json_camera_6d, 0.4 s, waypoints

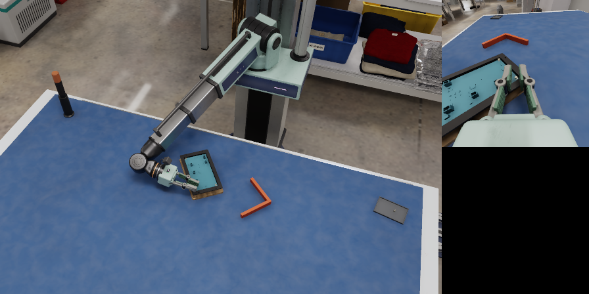R -103 147 1660, 93 37 -4, -31 71 -63, 13. Base. Camera 1390, 1 -66 -75
{"arm": {"position": [-0.103, 0.147, 1.660], "rotation": [0.199, -0.599, -0.776, -0.311, 0.712, -0.629], "gripper": 0.013}, "base": [0.000, 0.000, 0.000]}

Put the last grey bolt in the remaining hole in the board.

{"arm": {"position": [-0.101, 0.078, 1.582], "rotation": [0.199, -0.599, -0.776, -0.311, 0.712, -0.630], "gripper": 0.014}, "base": [0.000, 0.000, 0.000]}
